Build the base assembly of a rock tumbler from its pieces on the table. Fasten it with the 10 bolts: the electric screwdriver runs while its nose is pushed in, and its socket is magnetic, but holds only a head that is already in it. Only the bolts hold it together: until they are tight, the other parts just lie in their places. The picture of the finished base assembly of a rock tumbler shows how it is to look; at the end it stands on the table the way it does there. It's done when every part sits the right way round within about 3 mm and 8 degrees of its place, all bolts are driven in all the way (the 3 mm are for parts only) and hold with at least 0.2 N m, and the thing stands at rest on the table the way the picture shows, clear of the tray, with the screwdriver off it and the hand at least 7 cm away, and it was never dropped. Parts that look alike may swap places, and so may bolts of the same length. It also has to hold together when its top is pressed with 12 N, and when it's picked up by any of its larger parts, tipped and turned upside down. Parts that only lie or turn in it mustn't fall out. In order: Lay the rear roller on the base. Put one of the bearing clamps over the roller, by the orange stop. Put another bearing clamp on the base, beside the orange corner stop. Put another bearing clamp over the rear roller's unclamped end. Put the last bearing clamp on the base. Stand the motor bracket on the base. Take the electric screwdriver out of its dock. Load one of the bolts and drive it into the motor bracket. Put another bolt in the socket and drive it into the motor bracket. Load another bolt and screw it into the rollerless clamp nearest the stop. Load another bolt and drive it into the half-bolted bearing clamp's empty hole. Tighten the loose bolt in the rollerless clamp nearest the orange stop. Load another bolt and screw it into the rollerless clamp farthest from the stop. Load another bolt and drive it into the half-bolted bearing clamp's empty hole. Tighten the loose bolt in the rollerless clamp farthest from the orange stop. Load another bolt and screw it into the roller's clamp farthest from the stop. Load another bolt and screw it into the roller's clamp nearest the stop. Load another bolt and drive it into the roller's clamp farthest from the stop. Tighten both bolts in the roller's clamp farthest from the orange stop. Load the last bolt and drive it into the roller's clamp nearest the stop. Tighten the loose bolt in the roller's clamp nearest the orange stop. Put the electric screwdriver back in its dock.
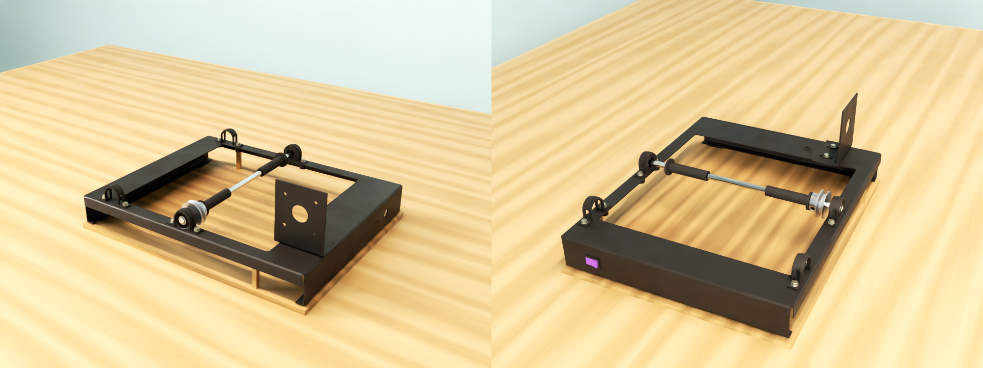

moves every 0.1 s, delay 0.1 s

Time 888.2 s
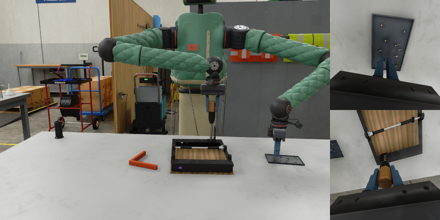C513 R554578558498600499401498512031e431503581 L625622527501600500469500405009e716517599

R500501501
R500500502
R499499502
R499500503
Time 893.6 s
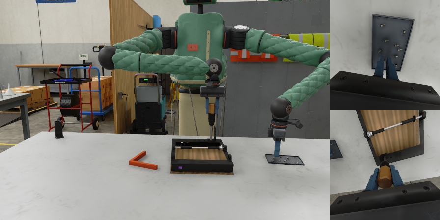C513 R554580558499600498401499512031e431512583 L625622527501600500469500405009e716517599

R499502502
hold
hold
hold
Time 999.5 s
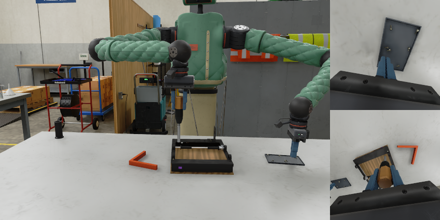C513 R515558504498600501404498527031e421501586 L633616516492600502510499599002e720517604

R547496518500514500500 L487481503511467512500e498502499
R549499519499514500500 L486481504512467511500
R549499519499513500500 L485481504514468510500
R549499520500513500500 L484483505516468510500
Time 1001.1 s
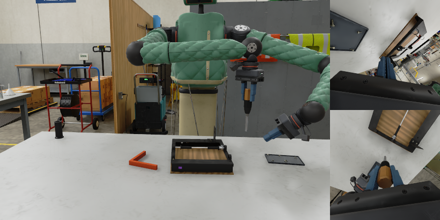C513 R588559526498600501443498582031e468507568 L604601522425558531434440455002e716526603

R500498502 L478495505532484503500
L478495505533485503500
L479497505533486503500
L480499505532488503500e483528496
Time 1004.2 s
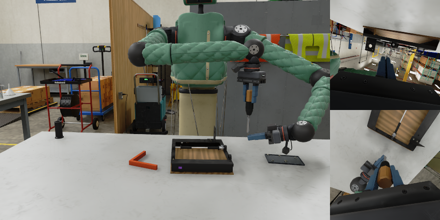C513 R590561527498600501443498582031e469508568 L589601527410524538462502408002e708542603

R500501502
hold
hold
hold
hold
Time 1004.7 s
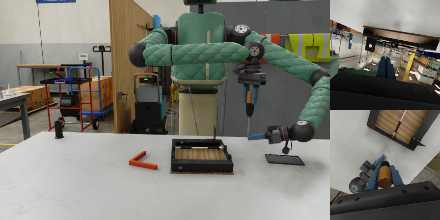C513 R590562527498600501443498582031e469509568 L589601527410524538462502408002e708541603

hold
R499498501
R499499501
R499500501
R501500501
hold
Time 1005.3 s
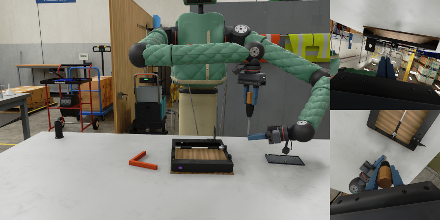C513 R590562527498600501443498582031e469509568 L589602527410524537462502408002e708541603

R500499503
R498499503
R496499503
R496499501
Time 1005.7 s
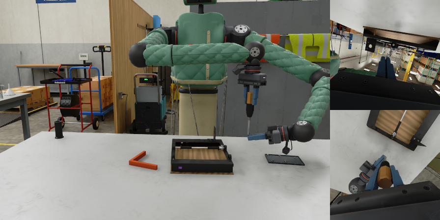C513 R590562527498600500443499582031e469509568 L589602527410524538462502408002e708541603

R497499500
R499499499
R501499499
R502499500
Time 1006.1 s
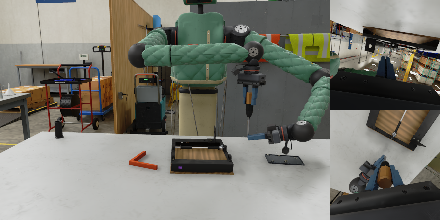C513 R590562527499600502443498582031e469509568 L589602527410524537462502408002e708541603

R501499502
R500499503
R499499503
R498499503
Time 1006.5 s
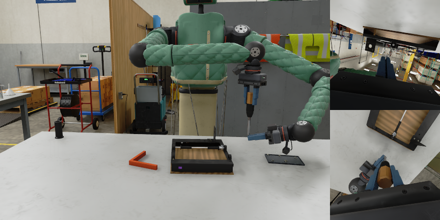C513 R590562527498600501443498582031e469509568 L589602527410524537462502408002e708541603

R498499502
R498499501
R498499500
R499499500
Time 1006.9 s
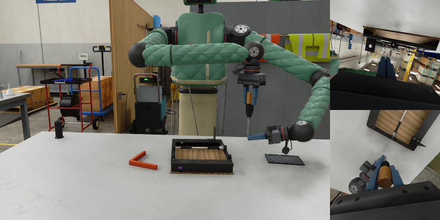C513 R590562527499600501443499582031e469509568 L589602527410524537462502408002e708541603

R500499500
hold
R500498501
R500498502
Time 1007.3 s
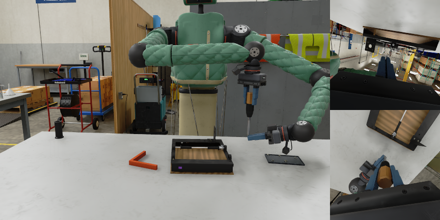C513 R590562527498600501443498582031e469509568 L589602527410524537462502408002e708541603

R499499502
hold
hold
hold
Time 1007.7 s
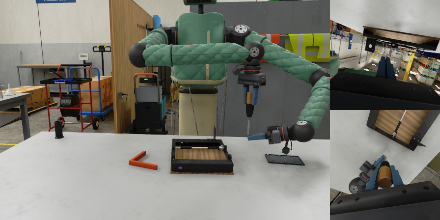C513 R590562527498600501443498582031e469509568 L589602527410524537462502408002e708541603

hold
Re504483496
R499499501499499500500
R499497502499493500500
R499498502499484500500
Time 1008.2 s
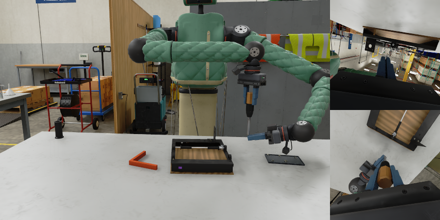C513 R590562527498600500440499580031e469503567 L589602527410524537462502408002e709542603

R499498501500474500500
R499499501500467500500
R499498501500463500500
R500498501500462500500
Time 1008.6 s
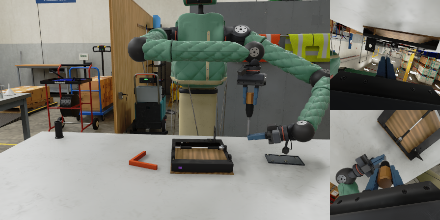C513 R590563527498600499411499545031e468502567 L589601527410523537462502408001e708542603

R500498502500463500500
R499498502500462500500
R499499502500462500500
R499499501500462500500
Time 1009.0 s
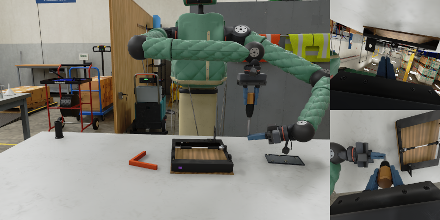C513 R589563528499600498400499491031e468500567 L589601527410524537462502408001e709542603

R499498501500462500500
R499498501500463500500
R499498502500465500500
R499499502500478500500
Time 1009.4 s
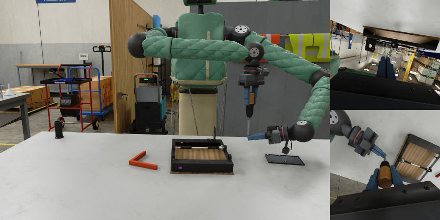C513 R589563528500600498419499441031e468498566 L589601527410524537462502408001e709542603

hold
hold
hold
hold
L499498501500500500519
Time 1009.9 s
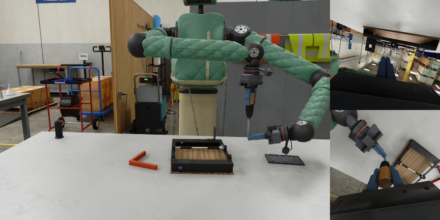C513 R589563528500600498424499435031e468498566 L589601527410524538462502408001e708542603

hold
hold
hold
hold
hold
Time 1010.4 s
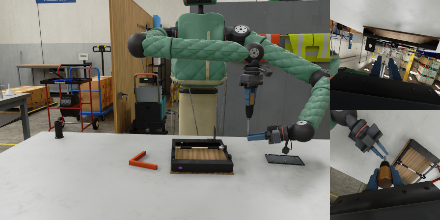C513 R588563528500600498424499435031e468498566 L589601527410524538462502408020e708542603

hold
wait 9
R499497501 L500498501
R499490501 L508496499e495505499
R497481501 L517494495498501500500e497508503
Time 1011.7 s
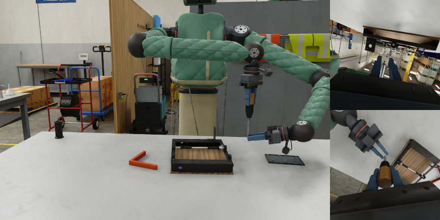C513 R588562528500600498424499435031e468497566 L590601526410524538462502408020e709542604

R484480498500504500500 L521493494489503498500
R468486495500509500500 L519493496478506496500
R455490491500512500500 L517494498470509495500
R450495491499513500500 L516498500467511494505
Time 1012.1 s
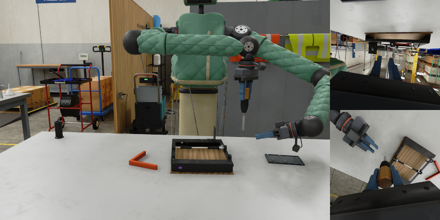C513 R577556525500600498417499444031e458494569 L599599523415537536454478414020e713539606

R450497491499513500500 L515501500467514493500
R452498491500513500500 L516503500468516493500
R450498490500513500500e468499512 L515506499468518493497
R449498490500513500500 L512509500470519492500
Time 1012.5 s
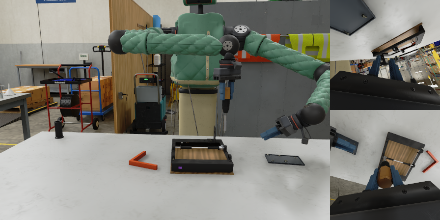C513 R556557521499600498408499461031e441493575 L606601522427561531434448446025e717534608

R449496490499513500500 L509511500471521492500e497494493
R450497491499513500500 L508512501473523491500
R449496491500513500500 L508514500474524490500
R448498491500513500500 L506515500475525490500
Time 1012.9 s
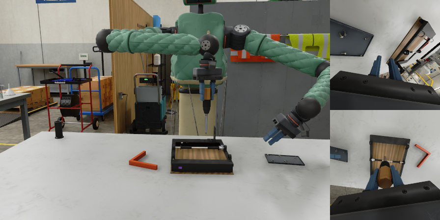C513 R535556517499600497402498479031e426492582 L610606521444579523418444493022e717531607

R453500491500512500500 L506514500477527490500
R458503491499511500500 L506514500478528489500
R468507493499510500500 L507514500480529488500
R474511495500509500500 L507514500482530487500e490498486
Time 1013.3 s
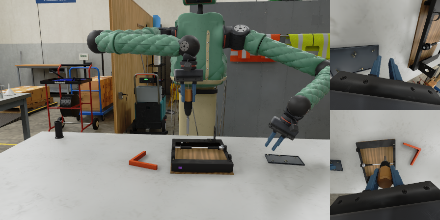C513 R518558513499600497400499496031e415494589 L612613521464592514419462544022e716531605

R480515497500507500500 L507513498484530486500
R482518498499507500500 L508513498486531486500
R483520498499507500500 L507513499488530486500
R484519498500507500500 L506510499490527486500
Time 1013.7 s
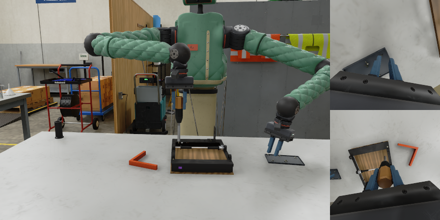C513 R510566512498600496400499507031e412497593 L615619520487599504443489581022e713529601

R487515499500505500500 L504508500493522489500
R491512500500504500500 L503504501496516492500
R495505501 L502501501498508495500
L500499501
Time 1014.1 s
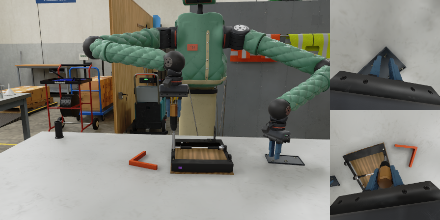C513 R506572511498600497401499513031e410500594 L616621520500600498464501593022e711529599

R499497501
L499499502500500500500
hold
hold
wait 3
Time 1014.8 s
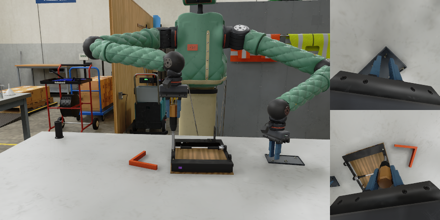C513 R506572511498600497401498513031e410500594 L616622520500600498464502593022e711529599

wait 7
R499500501
R500506501
R500511502
R500510501
R500507501
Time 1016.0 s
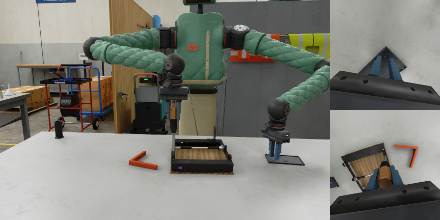C513 R506576511498600497401498513031e411502594 L616622520500600498464502593022e711529599

hold
R499499502
hold
hold
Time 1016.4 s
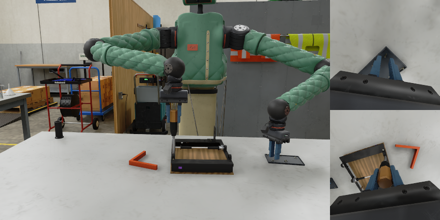C513 R506578511498600497401498513031e411503594 L616622520500600498464502593022e711529599

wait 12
R500499500
R500501499
R500501500
R500500501
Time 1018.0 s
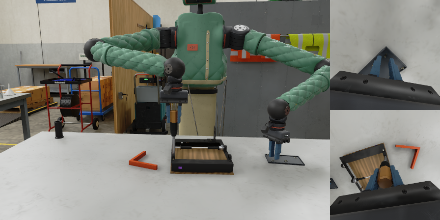C513 R507579511498600497401498513031e412503594 L616622520500600498464502593022e711529599

R499499502
R499500503
R498500503
R498500502
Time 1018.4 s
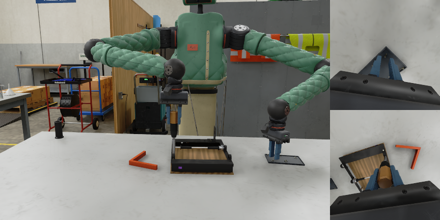C513 R507580511498600497401498513031e411504594 L616622520500600498464502593022e711529599

R497499500
R498500499
R499500499
R500499499
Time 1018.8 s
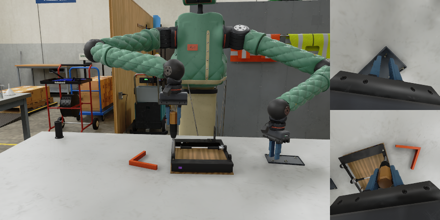C513 R506580511498600497401499513031e412504594 L616622520500600498464502593022e711529599

R500499500
R501500501
hold
R500499502
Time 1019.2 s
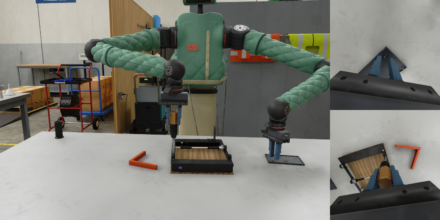C513 R507580511497600497401498513031e412504593 L616622520500600498464502593022e711529599

R499499502
R499499503
R498499502
hold
